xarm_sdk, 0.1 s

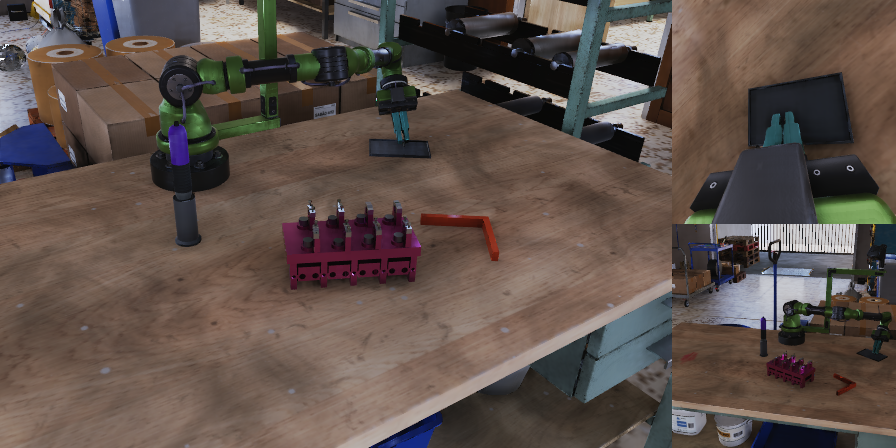R 105 513 24, 62 -22 -75, -49 -85 -16, 6. Camera 1270 -463 631, -72 49 -49, 55 84 2
arm.set_servo_cartesian([104.7, 513.3, 23.6, -168.1, -39.6, -37.7])
arm.set_gripper_position(55)

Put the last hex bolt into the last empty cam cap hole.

arm.set_servo_cartesian([105.2, 513.3, 28.1, -168.1, -39.6, -37.7])
arm.set_gripper_position(1)
